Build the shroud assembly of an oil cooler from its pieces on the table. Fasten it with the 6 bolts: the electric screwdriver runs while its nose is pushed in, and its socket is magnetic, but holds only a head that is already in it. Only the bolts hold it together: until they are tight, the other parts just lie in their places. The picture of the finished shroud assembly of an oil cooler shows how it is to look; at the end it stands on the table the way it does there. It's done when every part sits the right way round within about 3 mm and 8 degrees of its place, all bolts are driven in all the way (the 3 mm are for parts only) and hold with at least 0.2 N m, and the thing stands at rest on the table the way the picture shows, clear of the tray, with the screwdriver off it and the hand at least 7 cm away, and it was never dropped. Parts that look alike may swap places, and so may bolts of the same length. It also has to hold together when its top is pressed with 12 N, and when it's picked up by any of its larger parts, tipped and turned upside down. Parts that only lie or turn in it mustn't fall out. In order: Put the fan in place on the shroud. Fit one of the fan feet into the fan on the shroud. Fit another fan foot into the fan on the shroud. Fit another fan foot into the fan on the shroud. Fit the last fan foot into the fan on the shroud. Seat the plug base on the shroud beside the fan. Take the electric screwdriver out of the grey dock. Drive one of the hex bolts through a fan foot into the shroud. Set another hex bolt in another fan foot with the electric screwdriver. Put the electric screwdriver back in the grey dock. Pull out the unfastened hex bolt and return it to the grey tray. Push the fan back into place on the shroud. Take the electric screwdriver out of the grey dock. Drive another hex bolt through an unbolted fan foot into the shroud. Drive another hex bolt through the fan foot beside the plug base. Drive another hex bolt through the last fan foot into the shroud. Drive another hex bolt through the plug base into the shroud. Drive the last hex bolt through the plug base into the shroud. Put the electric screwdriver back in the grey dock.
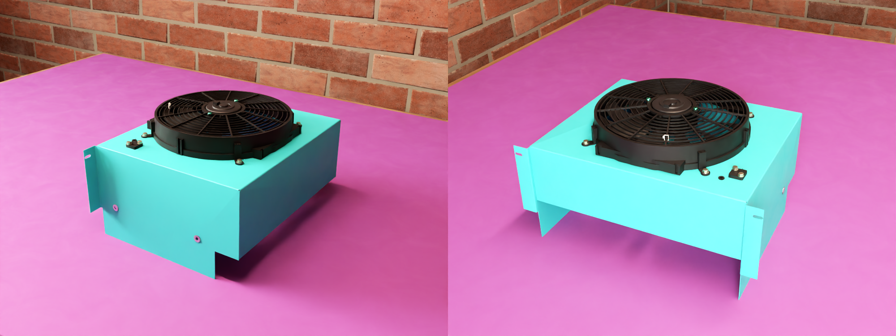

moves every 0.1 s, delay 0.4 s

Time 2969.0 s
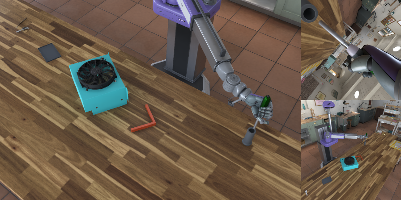C550 R617772443507509401599511508000t535564602i519532575m505529574r492526569l481529564e579758514

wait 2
Rl502500493
R499500502
R498506502501500501500
R497512503
R497517502500500501500
R497520502
R498525501
R499530501
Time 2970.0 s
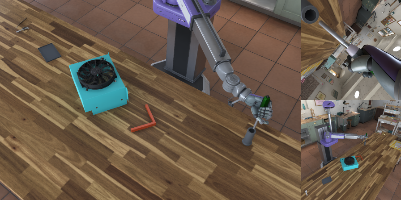C550 R616774443507509401599512508000t535564602i519532575m505529574r492526569l481529564e579760515

R500533501
R500532501
R500524502
R500516502
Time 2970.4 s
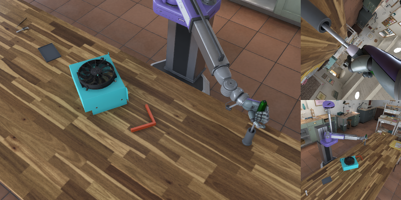C550 R616784443507508401599512508000t535564602i519532575m505529574r492526569l481529564e578769515

R500510502
R499508501
R499506501
R499505501
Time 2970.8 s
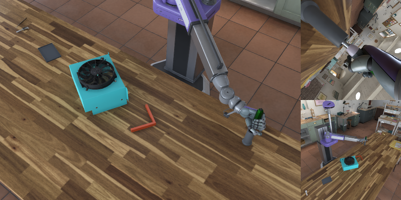C550 R616796443507508401599512508000t535564602i519532575m505529574r492526569l481529564e578779514

hold
hold
hold
hold
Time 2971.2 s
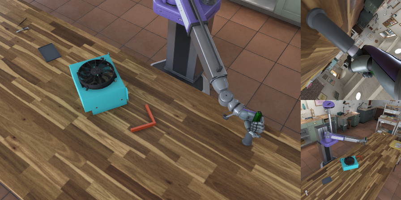C550 R616800443507509401599512508000t535564602i519532575m505529574r492526569l481529564e578782514

hold
Ri500499500l501500500
Rt499495505i501501512m500501505r500500501
Rt496479515i502517536m500509524r499501514l501500505
Rt490451521i503550546m499535544r497519540l498510523
Rt482441515i504567533m499565542r495558550l492538538
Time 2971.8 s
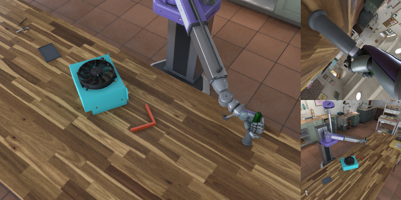C550 R616800443507509401599512508000t535564602i519532575m505529574r492526569l481528565e578782514

Rt488450505i500550510m499566523r497570534l490563528
Rt489469498i499527497r498553511l492558510
Ri499511497r501526499l497537494
Rr500512498l501515494
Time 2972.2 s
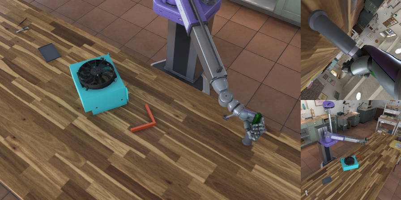C550 R616800443507509401599512508033t526521624i522576622m505562618r489546610l478539591e578782514

Rr500507498l502506496
R499498502
R499496506l501501500
R499494511l501499501
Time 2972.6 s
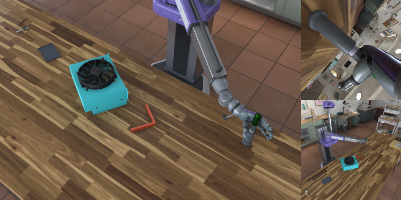C550 R616800443507509401599512508093t516491622i521603619m504605623r487602621l470599600e578782514

R499495518
R498496524l500501500
R497496533
R497497539
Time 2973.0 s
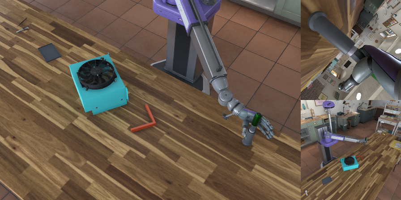C550 R615800445507509401599512508093t515490622i521604619m504605623r487605619l472601599e578781516

R496497542
R496497541
R497497534
R499498525
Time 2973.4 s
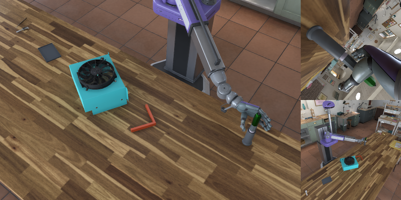C550 R615798458507509401599512508093t515490622i521604619m504605623r487605619l472602598e577780529

R499499513
R499499504
hold
hold
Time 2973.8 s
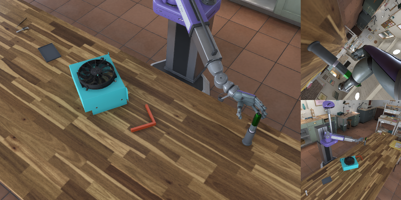C550 R614798472507509401599512508093t515490622i521604619m504605623r487605619l472602598e576779543

hold
hold
hold
hold
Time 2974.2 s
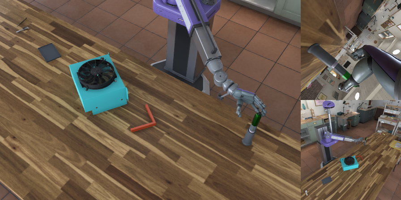C550 R614798473507509401599512508093t515490622i521604619m504605623r487605619l472602598e576779544

hold
hold
hold
hold
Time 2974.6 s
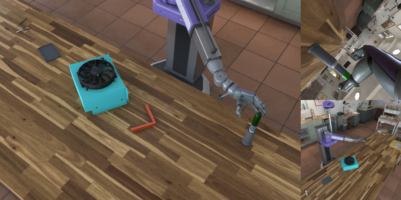C550 R614798473507509401599512508093t515490622i521604619m504605623r487605619l472602598e576779544

hold
hold
hold
hold
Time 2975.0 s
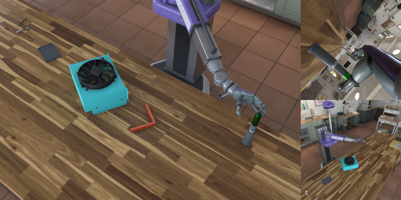C550 R614798473507509401599512508093t515490622i521604619m504605623r487605619l472602598e576779544

done
